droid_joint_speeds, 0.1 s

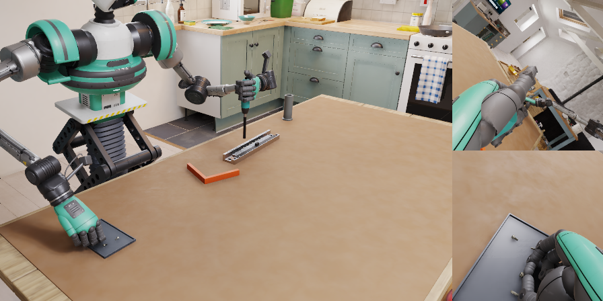R joints 55 78 -73 93 85 -33 14, 489 -389 0, -13 21 -97, 99 4 -12, 0, tips 17 40 106, 20 52 108, 7 44 67, -10 42 60, -22 40 54. L joints 12 33 18 96 126 -94 20, 392 250 268, -51 -86 4, -86 51 -2, 0, tips 65 -96 79, 22 -46 82, 5 -44 82, -12 -37 78, -29 -51 78. Torso joints 238. Base. Camera 1334 -843 658, -60 69 -41, 75 66 1

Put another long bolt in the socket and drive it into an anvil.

[0.01, 0.00, -0.01, 0.00, 0.00, 0.00, 0.00, 1.00, 0.000, 0.000, 0.000, 0.007, -0.014, -0.005, 0.000, 0.000, -0.012, 0.000, 0.000, 0.000, 0.009, 0.010, -0.007, 0.00, 0.00, 0.00, -0.01, 0.00, 0.00, 0.00, 1.00, 0.000, 0.000, 0.000, 0.000, 0.000, 0.000, 0.000, 0.000, 0.000, 0.000, 0.000, 0.000, 0.000, 0.000, 0.000, 0.000, 0.000, 0.000, 0.00]
